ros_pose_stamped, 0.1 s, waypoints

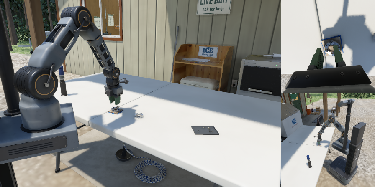R 426 274 61, 10 14 -98, 57 -82 -6, 32. Base. Camera 154 -773 475, 37 87 -32, 92 -39 0
pose: {position: {x: 0.4258, y: 0.2736, z: 0.0608}, orientation: {x: -0.951, y: -0.296, z: -0.070, w: 0.053}}
gripper: {position: 0.0316}
base: {forward: 0.0000, left: 0.0000, turn_left: 0.000}

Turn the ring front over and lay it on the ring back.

pose: {position: {x: 0.4407, y: 0.2489, z: 0.0716}, orientation: {x: -0.977, y: -0.191, z: 0.013, w: 0.096}}
gripper: {position: 0.0716}
base: {forward: 0.0000, left: 0.0000, turn_left: 0.001}
